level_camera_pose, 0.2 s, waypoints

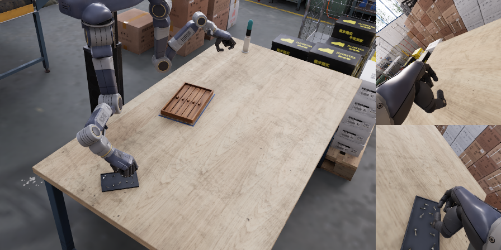R -177 1068 1005, 4 100 1, 100 -3 -4, 4, tips 17 34 106, 19 61 108, 6 44 74, -9 40 65, -21 39 59. L 272 893 1795, 24 97 4, -96 25 -15, 13, tips 18 -27 106, 17 -67 107, 7 -43 74, -10 -40 66, -21 -39 59. Base. Camera 1115, 4 62 78, 100 -7 0
R456767501504600501600497496004t500500500i500500500m500500500r500500500l500500500 L568723699524597504404525485013t500500500i500500500m500500500r500500500l500500500 B500500500

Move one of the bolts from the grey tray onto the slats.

R448770497504600499599496490003t501499501i500499500 Lt500500501
